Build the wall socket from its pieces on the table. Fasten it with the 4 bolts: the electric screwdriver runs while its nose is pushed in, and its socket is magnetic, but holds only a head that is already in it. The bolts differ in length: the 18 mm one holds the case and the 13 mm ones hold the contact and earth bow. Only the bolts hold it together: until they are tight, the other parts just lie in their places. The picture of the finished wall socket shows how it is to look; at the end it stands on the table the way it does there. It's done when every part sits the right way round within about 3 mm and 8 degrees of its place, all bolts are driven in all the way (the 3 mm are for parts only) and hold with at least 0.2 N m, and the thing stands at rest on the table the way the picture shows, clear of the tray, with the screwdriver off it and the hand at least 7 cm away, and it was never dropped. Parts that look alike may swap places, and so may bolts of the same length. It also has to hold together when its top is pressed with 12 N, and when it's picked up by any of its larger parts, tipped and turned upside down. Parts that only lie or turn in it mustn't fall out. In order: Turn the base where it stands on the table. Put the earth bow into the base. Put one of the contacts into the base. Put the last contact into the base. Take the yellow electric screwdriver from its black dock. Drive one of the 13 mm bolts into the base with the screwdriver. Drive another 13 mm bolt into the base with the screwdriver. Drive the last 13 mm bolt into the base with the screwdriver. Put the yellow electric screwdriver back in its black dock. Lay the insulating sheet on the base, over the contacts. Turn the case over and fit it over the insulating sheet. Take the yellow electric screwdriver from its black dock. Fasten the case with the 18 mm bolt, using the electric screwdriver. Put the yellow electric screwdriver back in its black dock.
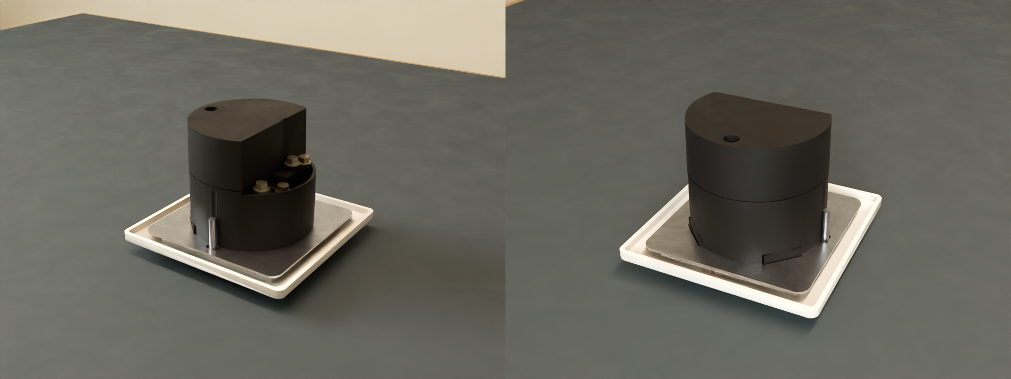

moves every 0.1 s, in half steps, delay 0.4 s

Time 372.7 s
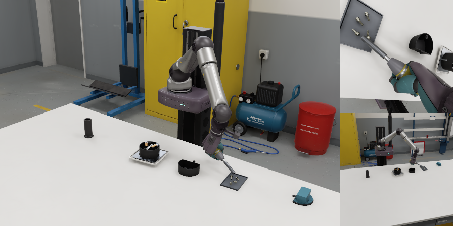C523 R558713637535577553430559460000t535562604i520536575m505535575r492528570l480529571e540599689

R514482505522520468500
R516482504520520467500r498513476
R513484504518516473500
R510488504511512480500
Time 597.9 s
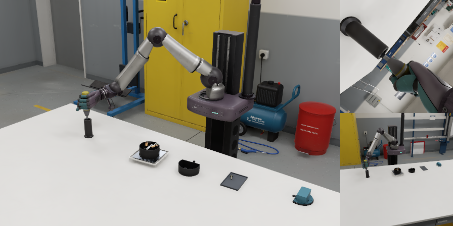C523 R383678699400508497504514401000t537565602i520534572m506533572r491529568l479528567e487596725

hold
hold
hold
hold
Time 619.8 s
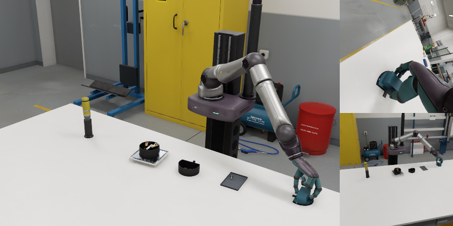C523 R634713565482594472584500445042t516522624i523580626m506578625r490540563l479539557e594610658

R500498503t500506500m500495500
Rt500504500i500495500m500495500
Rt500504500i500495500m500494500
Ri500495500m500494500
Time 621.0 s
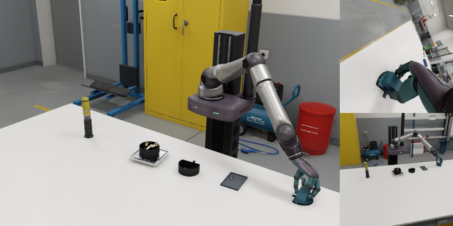C523 R634713564482594471584500445036t515521625i524572626m506571626r490540566l479539560e594610658

Rm500490497r500500497l501501497
Rr500500497l501501497
Rr500500497
Rr500500497l500500498
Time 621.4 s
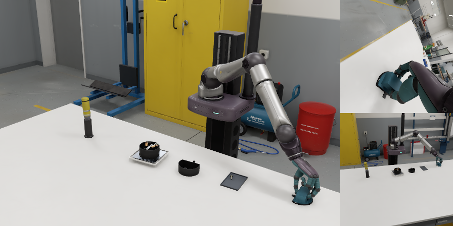C523 R634713565482594472584500445032t515521624i524569625m506569625r490540565l479539558e594610658

Rr500500497l500500498
Rl500500498
Rr500501498l500501498
hold
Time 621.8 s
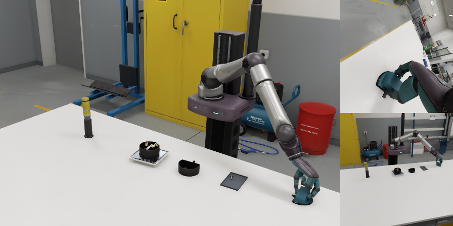C523 R634713564482594471584500445031t516522624i524569625m507569625r491540561l479540554e594610658

R500494503t502521495r499501499
R499490501r499501499l500501499
R500482503
R499474501r500501499
R500470503m499489496r500502499
R500470503
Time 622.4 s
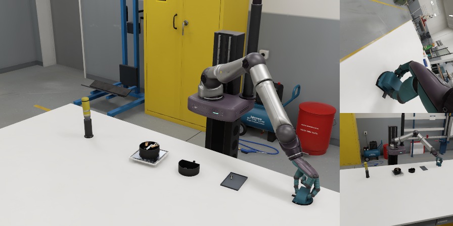C523 R634713564482594471584500445031t516522624i524569625m507569625r490541557l479541552e594610658

R500478503
hold
hold
hold
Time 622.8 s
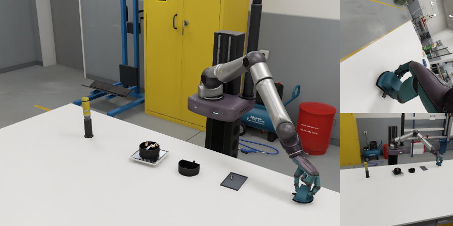C523 R634710564482594471584500445031t516522624i524569625m506569625r490542556l478542551e594608659

hold
hold
hold
hold
hold
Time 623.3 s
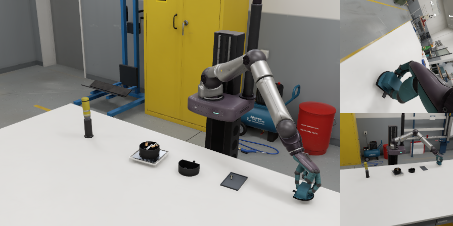C523 R634708564482594472584500445031t516522624i524569625m506569625r490543556l478542551e595607660

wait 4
R496494502
R492490500499502499500
R476486496499506499500
R457484493500510497500
R429482488500516494500
R403482482501520493500
R384482480500526492500
R374484482500528492500e428476486
R370486486500530492500
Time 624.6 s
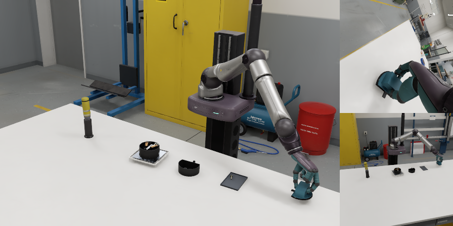C523 R631707564482594472582499443031t516522624i524569625m506569625r490543556l478542551e593606660

R365486490498530493500
R363486496498530493500
R364486503498530493500
R363486507500530494500
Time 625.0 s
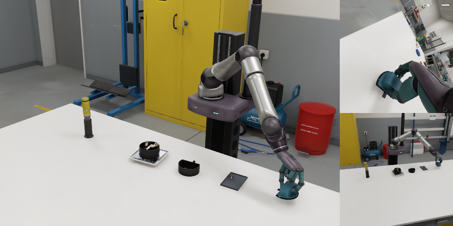C523 R614704560482595474574496433031t516522624i524569625m506569625r490543556l478542551e584602658

R364486512500530494500
R365484517498530496500
R365484523498530496500
R368484529498530496500i498490498
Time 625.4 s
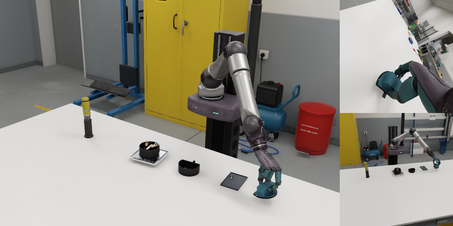C523 R592702559482596477562492422031t516522624i524569625m506569625r490543556l478542551e571597658

R371484534498532496500
R372482541500532497500
R372482547500530497500
R374482551500530497500e432476540
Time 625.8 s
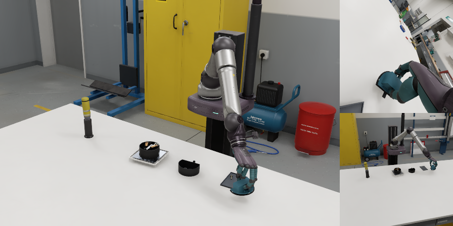C523 R570700561481596479547490412031t516522624i524569625m506569625r490543556l478542551e558593660

R375484555499530499500e433476541
R380484562500530500500
R383484568500530500500
R386484573501530501500
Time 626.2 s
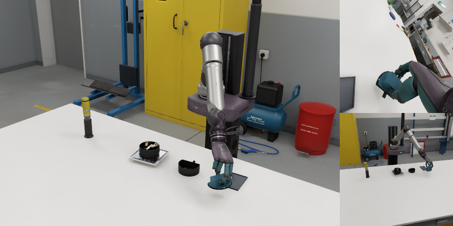C523 R549698566480596482531489406031t516522624i523569625m506569625r490543556l478542551e545589664

R389486579501530501500t501521494
R393486586503530503500
R400486590504530501500
R403486596504530501500
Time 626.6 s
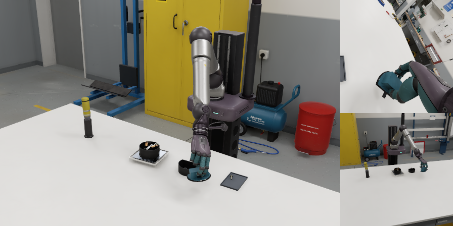C523 R529695576478596485515488402031t516522624i523569625m506569625r490543556l478542551e535584672

R408484600504530504500
R411486605504530504500i499489497e500470552
R416486608506530506500
R423488612507528504500t500521495
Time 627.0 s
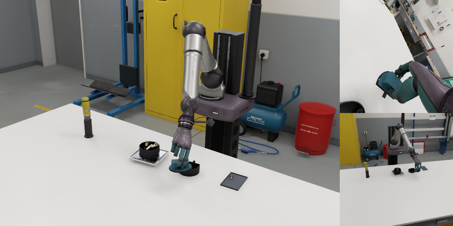C523 R512693589475596490498490401031t516523624i523569626m506569625r490543556l478542551e529580680

R429488615509528505500
R433488619509528505500
R441488620511528505500
R450494613510526504500e530478529
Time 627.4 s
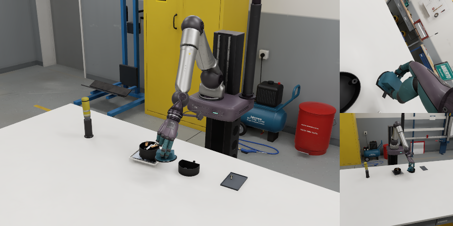C523 R499691603473596496484491402031t516523624i523569625m506569625r490543556l478542551e528575689

R460502600510522504500i499490498
R469512579507516504500t502521494
R477518559506512503500
R488522536
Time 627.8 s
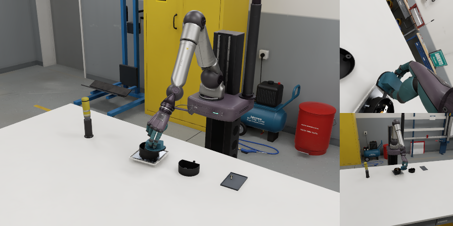C523 R486689624470595506467495406031t515522624i523569625m506569625r490543556l478542551e531571697

R496520518
R500514508501502501500
hold
hold
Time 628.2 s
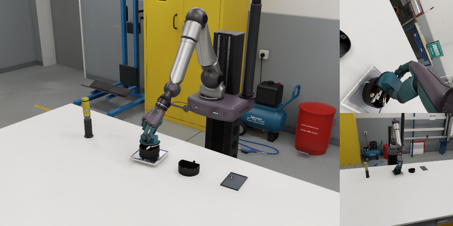C523 R480690638469594514457499410031t515522624i524569626m506569625r490543556l478542551e532569700

hold
hold
hold
hold
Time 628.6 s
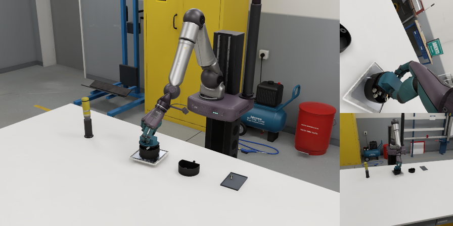C523 R479693640469594515455500410031t515523624i524569626m506569625r490543556l478542551e530570700

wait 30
Rt501521495
hold
hold
hold
hold
R500500503499500499500
R500500503499498499500
R500502503497498497500
R500504500497496497500
R500506500
R500508500
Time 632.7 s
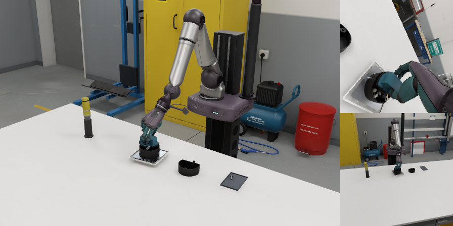C523 R479693640469594515455500411031t515522624i524569626m506569625r490543556l478542551e530570700

R501510501
R501510501
R500510503
R500510503
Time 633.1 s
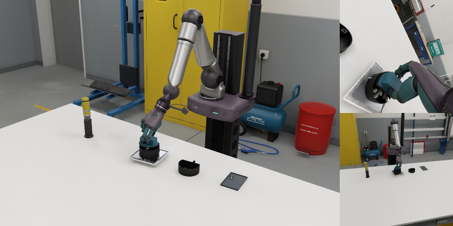C523 R479694640470594514457499410031t515522624i524569626m506569625r490543556l478542551e527570701

R500508503
R500498503
hold
hold
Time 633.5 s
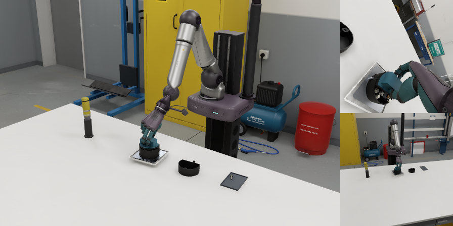C523 R479696640470594513457499410031t515522624i524569626m506569625r490543556l478542551e525571701

hold
hold
hold
hold
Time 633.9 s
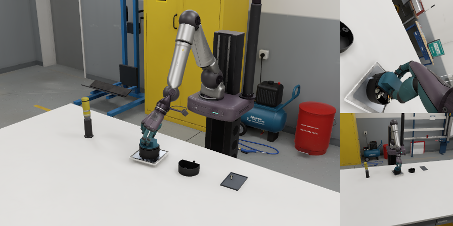C523 R479696640470594513457499410031t515522624i524569626m506569625r490543556l478542551e525571700

hold
hold
Rt502521494
hold
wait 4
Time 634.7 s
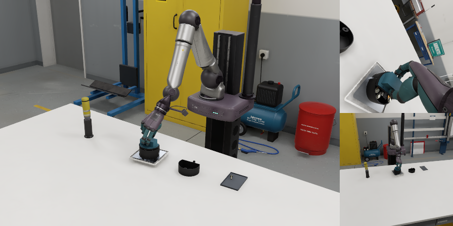C523 R479696640470594513457499410031t515522624i524569626m506569625r490543556l478542551e525571701

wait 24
R501500501
R500502503
R499504501
R499506501
R500506500500498500500
R500504500500496500500
R501502501500498500500
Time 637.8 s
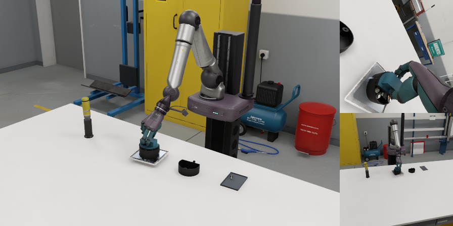C523 R479696640470594513457499410031t515522624i524569626m506569625r490543556l478542551e524572701

R503502503500502500500
R503502506500508500500
R502504507499512499500
R499502507t502521495
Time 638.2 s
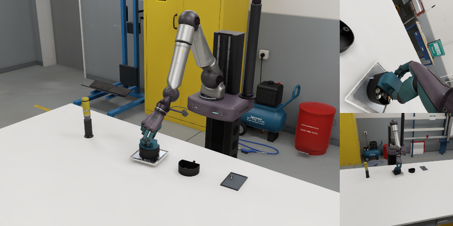C523 R479697640470594513458499409031t515522624i524569626m506568625r490543556l478542551e524572700

R494502506499502499500
R496500504500492500500
R494502503500488500500i498489497
R496502499
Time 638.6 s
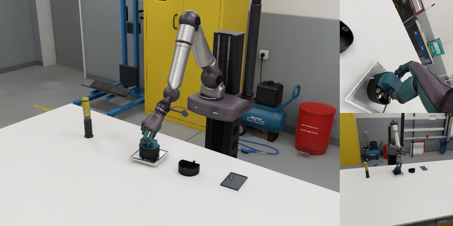C523 R480697640470594514455499411031t515522624i524569626m506569625r490543556l478542551e525572700

R497504497
R500502497500506500500i499490497
R503502497500512500500
R504502498500512500500
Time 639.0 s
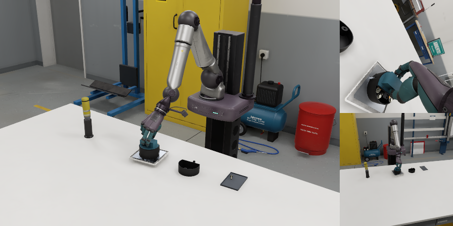C523 R479697640470595513457499410031t516522624i524569626m506569625r490543556l478542551e523572700

R506502503i499491498
R503502503500498500500
R500502506500492500500
Rt504522494
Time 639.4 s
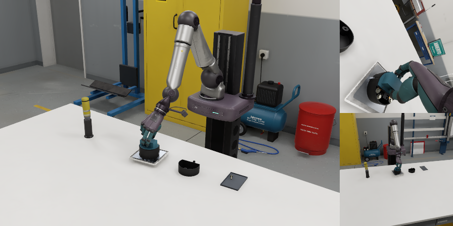C523 R479698640471595514456499410031t515521624i523568625m506568625r490543556l478542551e524572700

hold
R500502503
hold
hold
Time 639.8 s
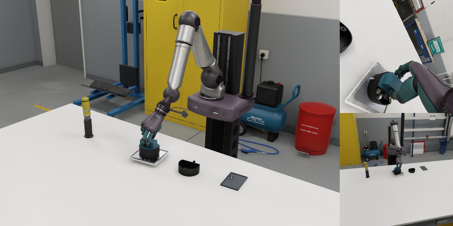C523 R479698640471594514455499411031t514522624i523568625m506568625r490543556l478542551e524572699

hold
Re425520555
hold
Rt502521495
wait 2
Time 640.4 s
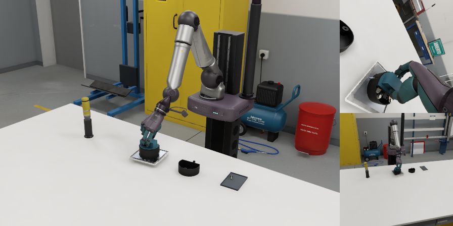C523 R479698640470594514457499410031t515522624i523568625m506568625r490543556l478542551e523572700

hold
Rt502522494
hold
hold
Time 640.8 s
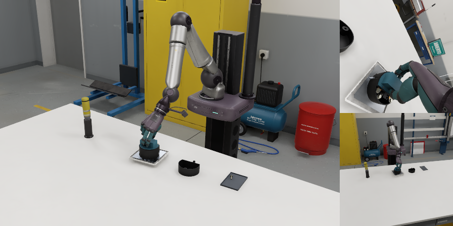C523 R479698640470595514457500410031t515522624i523568625m506568625r490543556l478542551e515574707

hold
Rt502521495
hold
hold
hold
Rt502522494
hold
hold
Rt502521495
hold
hold
hold
Rt502522494
hold
hold
hold
Rt502521495
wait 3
Rt502522494
Rt502519496i499492498m500491497
Rt501508499i500497499m500496499
Rt500499500i500501500m500501500
Rt500497500i500503500m500503500
Rt500496500i500505500m500505500
Rt500490500i500513500m500512500r500499504l500499503
Rt500492500i500510500m500514500
Rt500496500m500508500r500498507l500498506
Rm500502500r500500504
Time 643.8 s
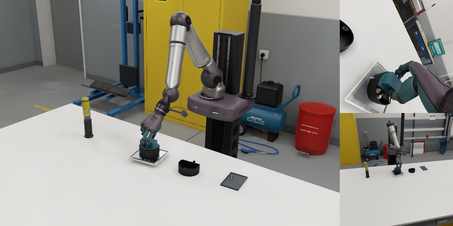C523 R479698640470595514457499410035t515520624i523570625m506570625r490543556l478542551e514575707

Rr500501503l500500503
Rm500499500r500500502l501500502
hold
hold
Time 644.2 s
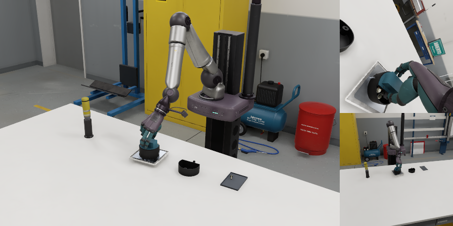C523 R479698640470595514457500410055t515511624i523581625m506583625r490541561l478540555e514575707

R501498501r500499501l500500501
R501494501
R504486498r500499501
R507478498
R508468497
R511458497
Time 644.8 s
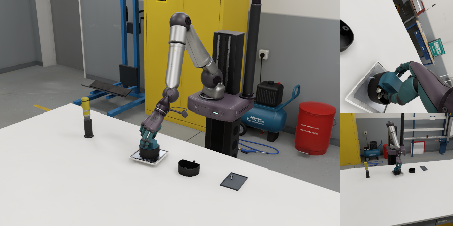C523 R479698640470595514457500410055t515512624i523581625m506582625r490541565l479539559e514575707

R513452495
R511448497
R511456497i501500500
R507466498
